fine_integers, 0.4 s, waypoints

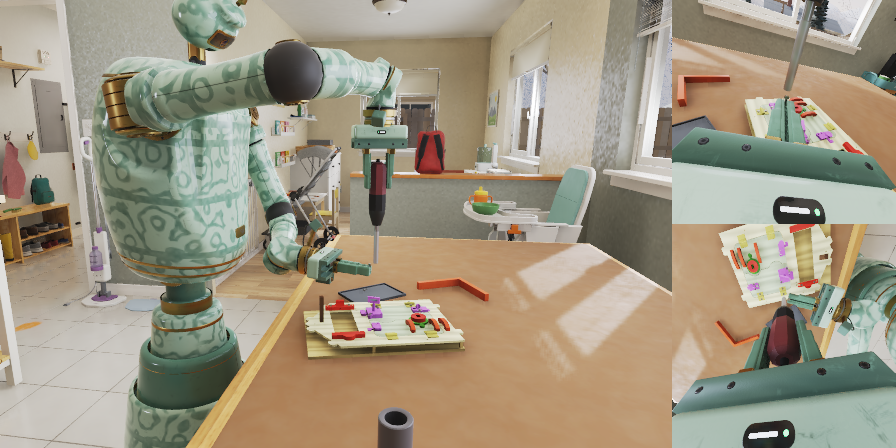R 484 -49 306, 0 1 -100, -96 -27 0, 34. L 460 -44 108, 98 -17 -7, -17 -99 0, 2. Base. Camera 536 -992 410, -15 97 -20, 99 15 0
48362,-4889,30580,-24950,19005,147,3417,45973,-4357,10751,22084,-1897,20563,176,0,0,0

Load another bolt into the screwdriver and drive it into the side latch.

48339,-4887,30712,-24948,19005,143,2438,46854,-4425,10648,22082,-1897,20565,12,0,1,0
